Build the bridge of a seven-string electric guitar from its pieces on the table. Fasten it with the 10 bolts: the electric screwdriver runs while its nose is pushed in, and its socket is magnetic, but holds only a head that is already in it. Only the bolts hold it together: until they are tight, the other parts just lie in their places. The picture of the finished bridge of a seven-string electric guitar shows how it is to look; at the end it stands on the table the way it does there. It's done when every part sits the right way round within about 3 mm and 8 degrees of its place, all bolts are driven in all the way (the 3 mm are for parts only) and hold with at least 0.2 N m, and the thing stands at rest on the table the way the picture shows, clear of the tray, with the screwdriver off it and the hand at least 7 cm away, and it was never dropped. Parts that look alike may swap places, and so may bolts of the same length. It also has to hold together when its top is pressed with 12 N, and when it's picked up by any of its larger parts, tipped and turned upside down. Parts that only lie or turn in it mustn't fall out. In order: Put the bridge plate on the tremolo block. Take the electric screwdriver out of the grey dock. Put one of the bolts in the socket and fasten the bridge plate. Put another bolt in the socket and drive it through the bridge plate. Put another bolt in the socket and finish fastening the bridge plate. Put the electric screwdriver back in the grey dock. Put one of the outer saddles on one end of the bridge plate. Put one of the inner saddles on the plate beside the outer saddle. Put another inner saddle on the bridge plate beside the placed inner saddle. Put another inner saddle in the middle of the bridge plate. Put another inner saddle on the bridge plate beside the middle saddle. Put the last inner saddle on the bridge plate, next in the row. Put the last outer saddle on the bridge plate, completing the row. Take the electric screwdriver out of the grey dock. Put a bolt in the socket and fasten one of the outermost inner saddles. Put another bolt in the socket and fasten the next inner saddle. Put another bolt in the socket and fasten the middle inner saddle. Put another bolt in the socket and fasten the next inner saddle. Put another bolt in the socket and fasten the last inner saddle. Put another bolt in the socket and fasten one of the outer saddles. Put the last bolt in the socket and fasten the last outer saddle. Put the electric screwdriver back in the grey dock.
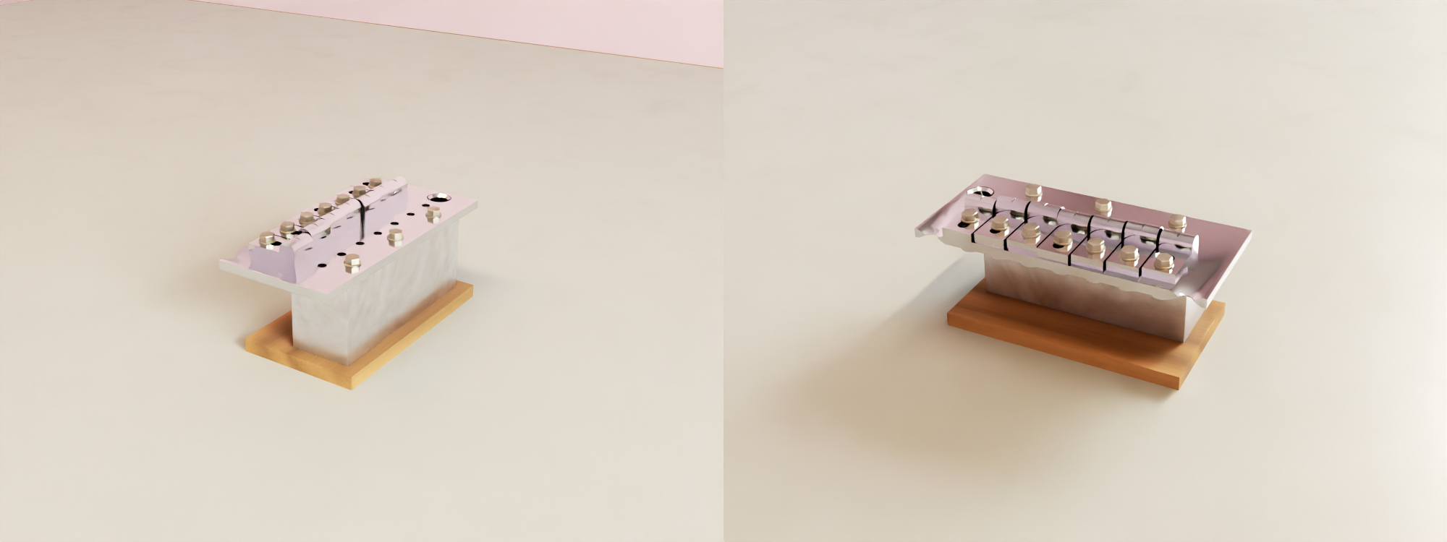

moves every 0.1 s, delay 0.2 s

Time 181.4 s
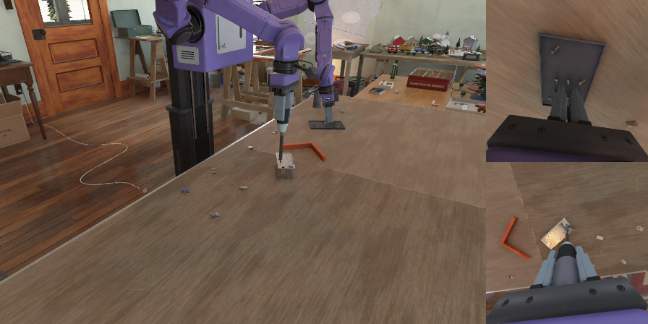C526 R529578487502600501446502416034e454488494 L596623606521598498510500600009e580502654

L500505500
L500504500
L500503500
L500503500
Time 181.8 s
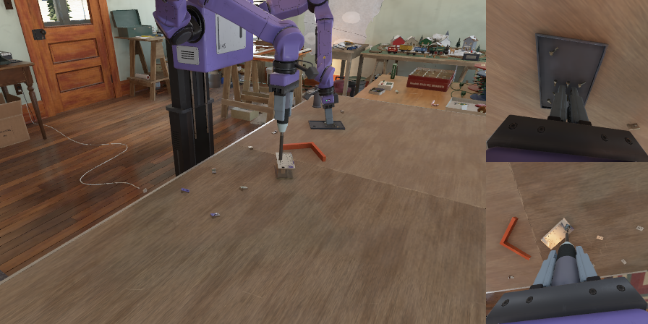C526 R529578487502600501446502416034e454488494 L596625606521598498510500600009e580503653

L500503500
L500503500
L500503500
L500500500
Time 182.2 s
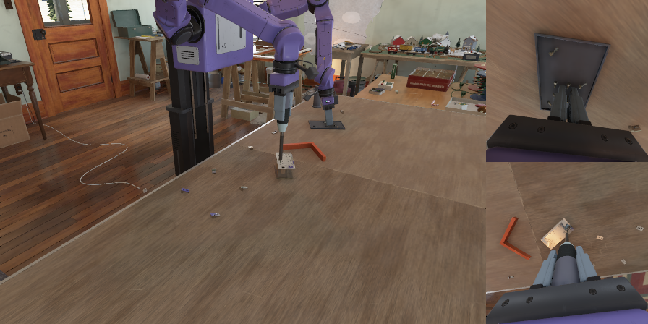C526 R529577487502600501446502416034e454488494 L596626606521598498510500600009e580504652

hold
hold
hold
hold
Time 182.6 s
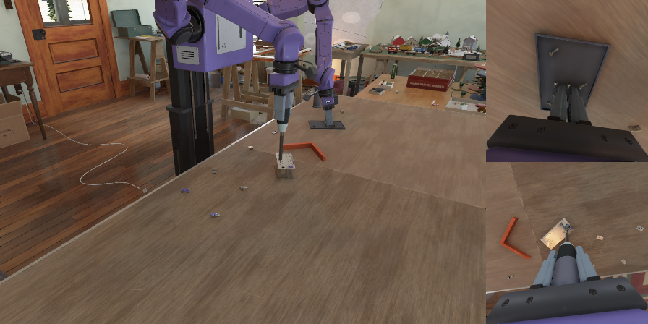C526 R529578487502600501446502416034e454488494 L596626606521598498510500600009e580504652

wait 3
L500500501500500500503
L500499500500500500503
L499499500500500500503
L499499500500500500495
hold
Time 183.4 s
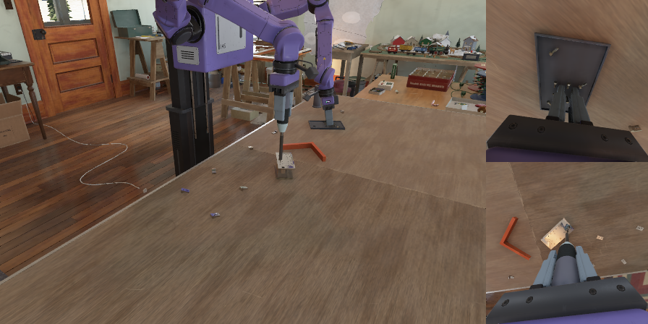C526 R529578487502600501446502416034e454488494 L596626606521598498510500600012e580504652

hold
L500500501500500501500
L499501501501500503500
L498501501501500505500
L497501500501500506500
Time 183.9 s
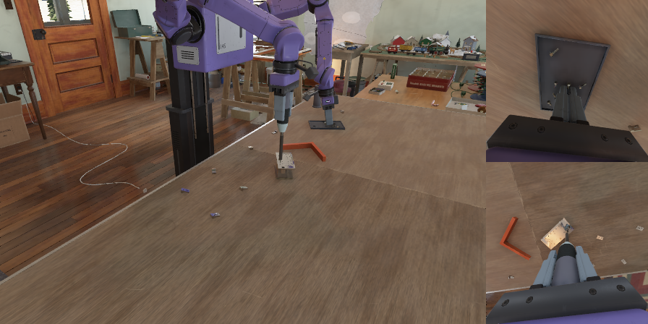C526 R529578487502600501446502416034e454488494 L596626606520598498510500600005e580504652

L497500500500500507500
L497500500500500507500
L497500501500500507500
L498500500501500506500
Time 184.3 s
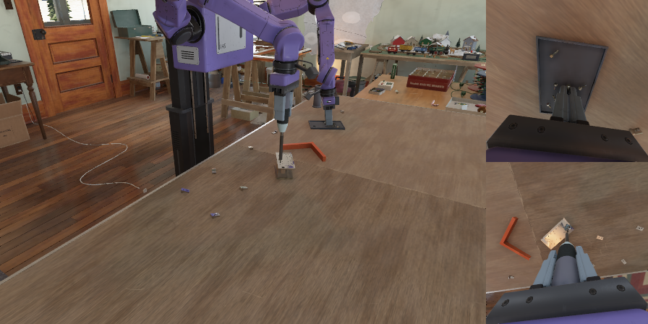C526 R529578487502600501446502416034e454488494 L595626606513599499510500600005e581505654

L498501501501500506500
L499501500501500506500
L499501501500500506500
L500501501
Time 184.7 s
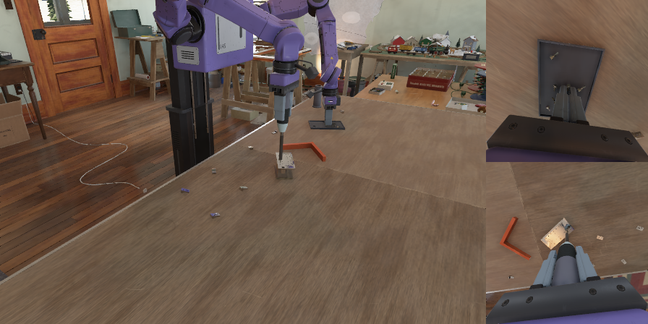C526 R529578487502600501446502416034e454488494 L595627606505600500510500600005e582508656

hold
L500501501501500500500
L500501500501500500495
hold
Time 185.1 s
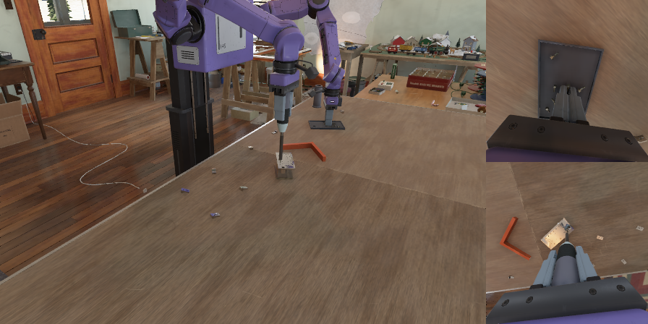C526 R529577487502600501446502416034e454488494 L595627606500600500510500600005e582509657

hold
hold
hold
hold
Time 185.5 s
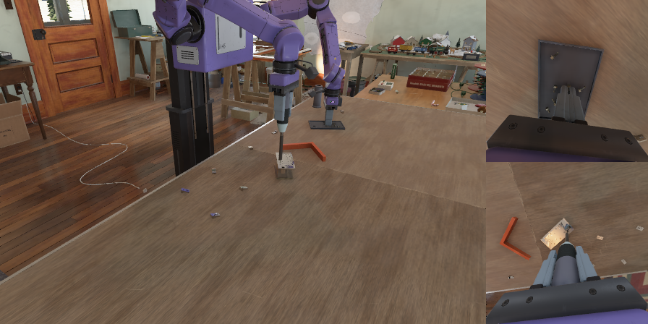C526 R529577487502600501446502416034e454488494 L595627606500600501510499600002e582509657

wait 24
R500501501
R500503501
hold
R500502500
hold
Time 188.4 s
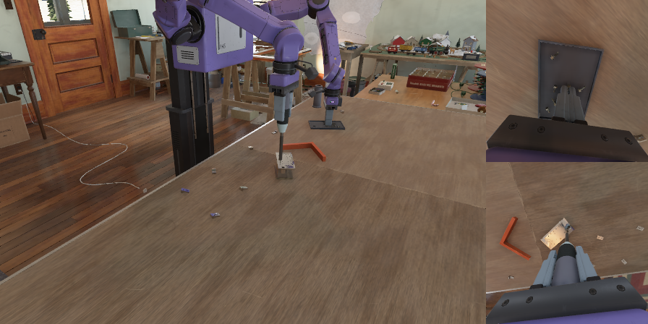C526 R529578487502600501446502416034e454488494 L595627606500600501510499600002e582509657

R500501500
R500501500
hold
R500500500
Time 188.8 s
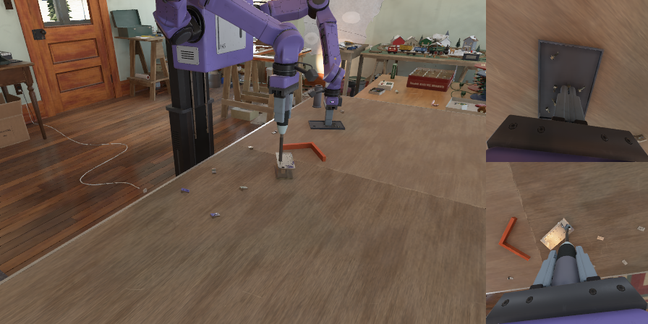C526 R529579487502600501446502416034e454488494 L595627606500600501510499600002e582509657

R500500500
R500501500
R500501500
R500501500
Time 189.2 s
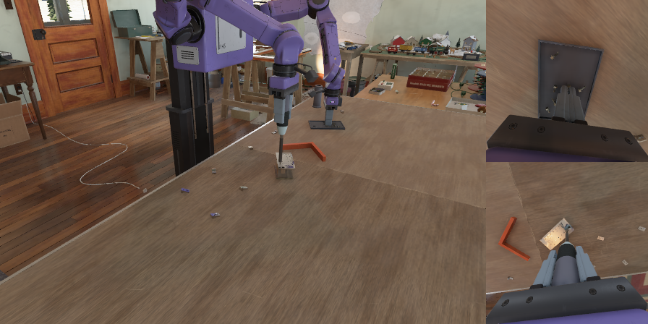C526 R529580487502600501446502416034e454489493 L595627606500600501510499600002e582509657

R500501500
R500501500
R500501500
R500501500
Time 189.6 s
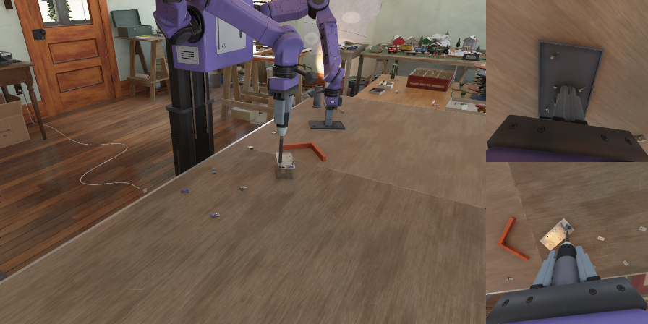C526 R529581487502600501446502416034e455489493 L595627606500600501510499600002e582509657

R500499500 L500500500
hold
hold
hold
hold
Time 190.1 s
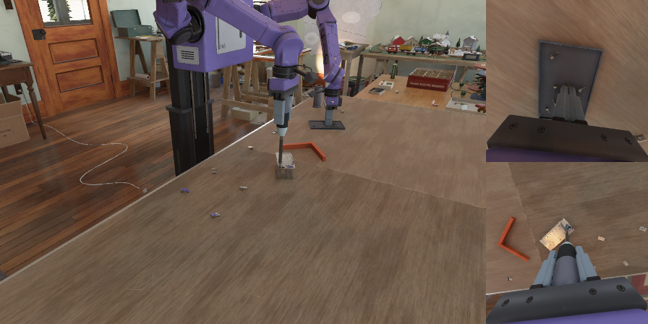C526 R529581487502600501446502416034e455489493 L595627606500600501510499600002e582509657

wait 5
R500500500
R500504500
R500507500
R500508499
R500507499
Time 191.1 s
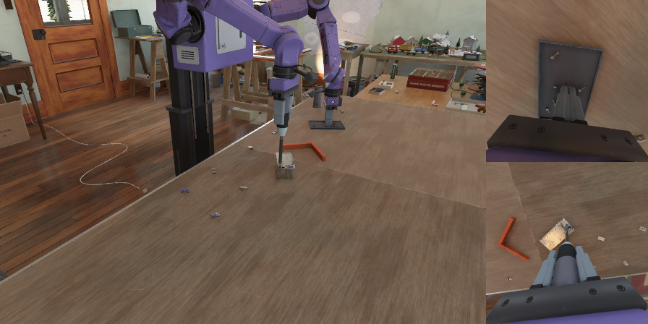C526 R529581487501600501446502416034e455489493 L595627606500600501510499600002e582509657

R500505499
hold
R500505499
hold
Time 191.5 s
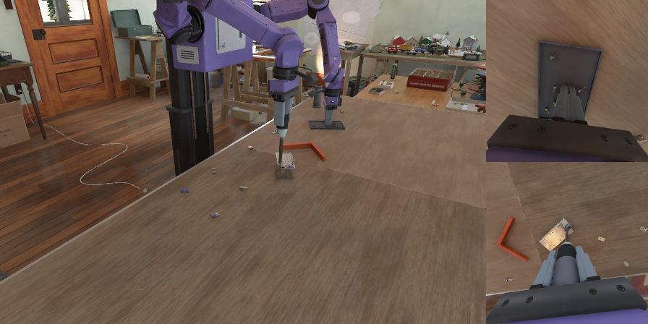C526 R529582487501600501446502416034e456489493 L595627606501600501510499600002e582509657

R500506499
hold
hold
hold
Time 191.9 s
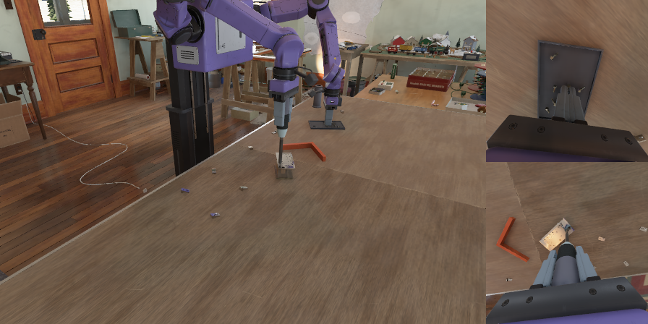C526 R529582487501600501446502416034e456490493 L595627606501600501510499600002e582509657

hold
hold
hold
hold
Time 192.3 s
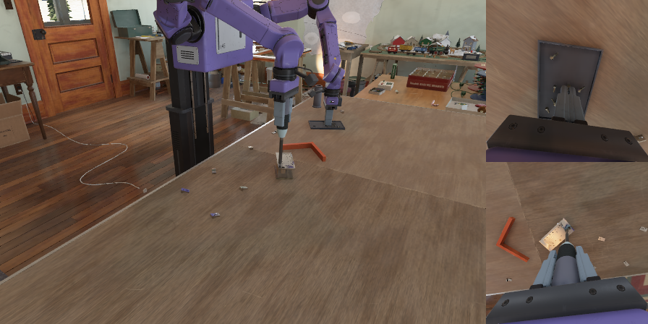C526 R529582487501600501446502416034e456490493 L595627606501600501510499600002e582509657

hold
R500506499
hold
hold
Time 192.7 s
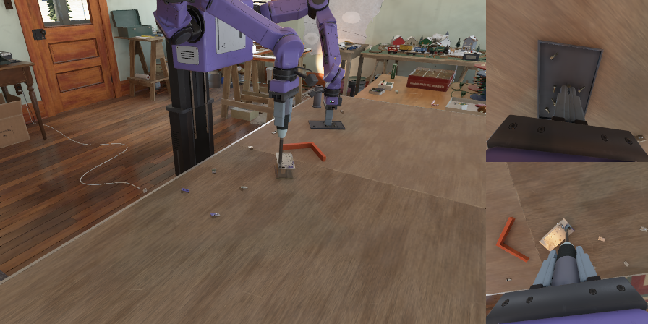C526 R529582487501600501446502416034e456490493 L595627606501600501510499600002e582509657

hold
hold
hold
hold
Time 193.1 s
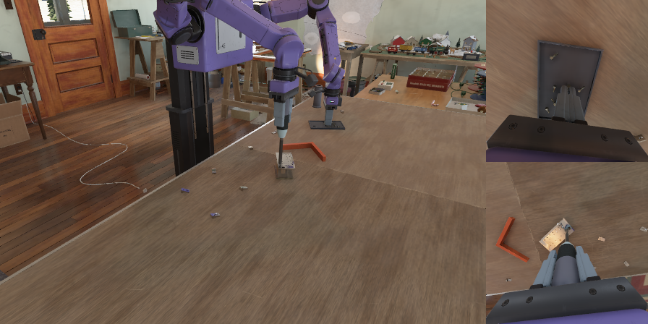C526 R529582487501600501446502416034e456490493 L595627606501600501510499600002e582509657

hold
R499506499
hold
hold
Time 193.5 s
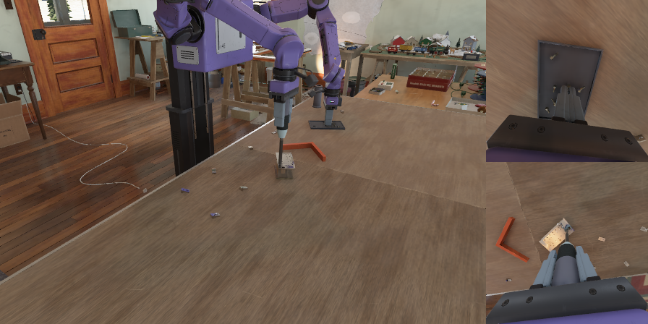C526 R529582487501600501446502416034e456490493 L595627606501600501510499600002e582509657

R500505499
hold
R500506499
hold
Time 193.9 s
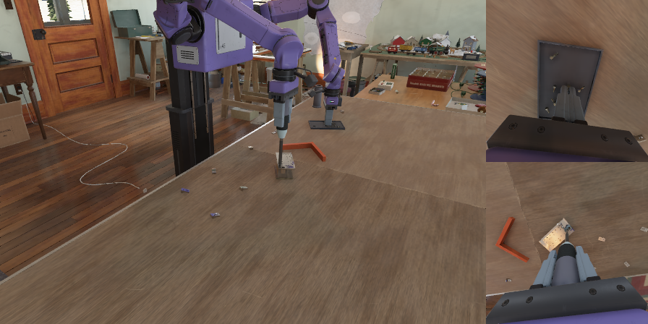C526 R529583487501600501446502416034e456490493 L595627606501600501510499600002e582509657

hold
R500505499
hold
hold
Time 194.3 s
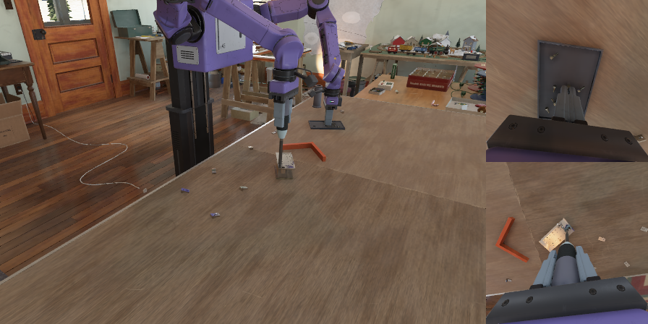C526 R529583487501600501446502416034e456490493 L595627606501600501510499600002e582509657

hold
hold
R500505499
hold
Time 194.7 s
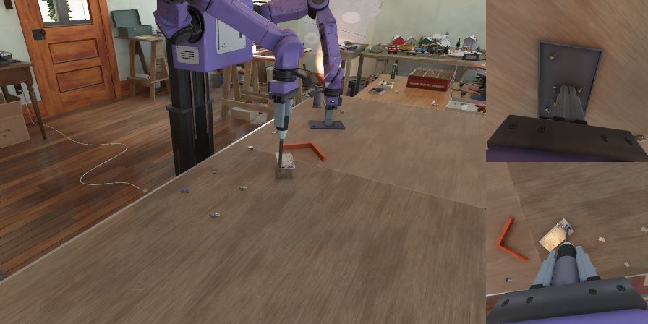C526 R529583487501600501446502416034e456490493 L595627606500600501510499600002e582509657

hold
hold
hold
Re523471523
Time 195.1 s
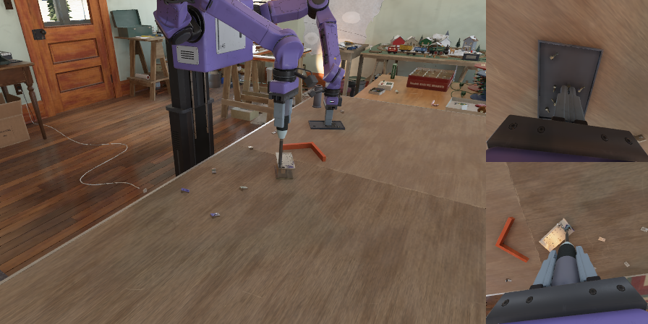C526 R529583487501600501446502416034e456490493 L595627606501600501510499600002e582509657

hold
hold
hold
hold
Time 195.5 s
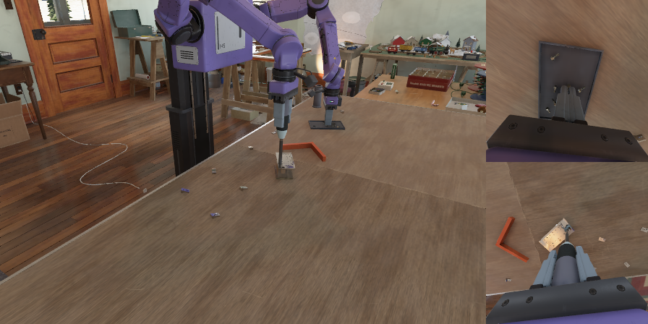C526 R529583487502600501446502416034e461483498 L594627606501600501510499600002e582509657

hold
hold
hold
hold
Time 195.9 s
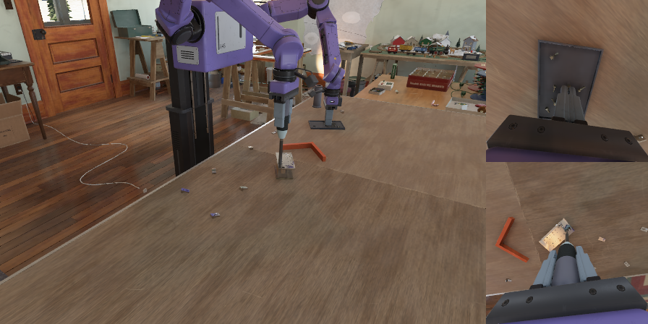C526 R529583487501600501446502416034e461482499 L595627606501600501510499600002e582509657

hold
hold
hold
hold
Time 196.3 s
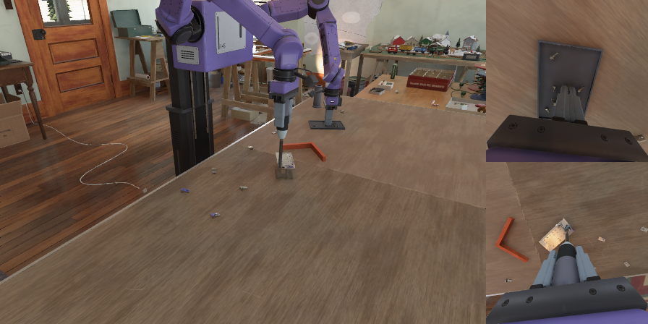C526 R529583487501600501446502416034e461482499 L595627606500600501510499600002e582509657

hold
hold
hold
hold
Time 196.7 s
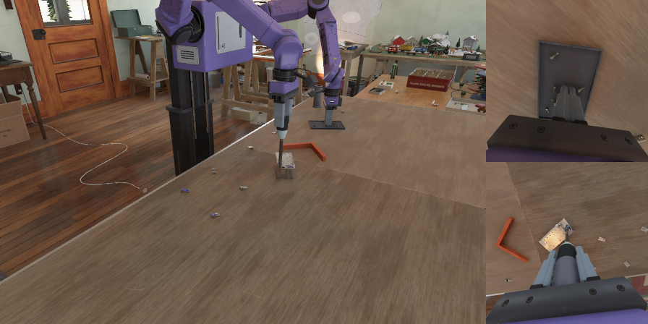C526 R529583487501600501446502416034e462482499 L595627606501600501510499600002e582509657

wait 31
R500501499 L499496498500499501500
R500491499 L497486496501498503500
R500479500 L492480489501496507500
R499469499 L484482478502493513500
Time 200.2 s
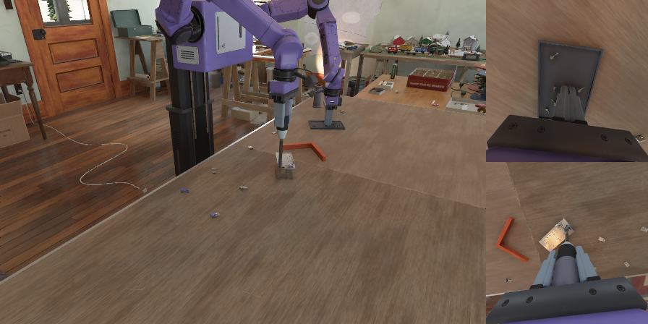C526 R529583487501600501446502416034e461482499 L595627606500600501510499600002e582509657

R501462505 L476486468501490517500e501511488
R505463516 L472489463500489519500
R511467528500500500500 L472490461499489520500
R515471537 L472491461498489520500
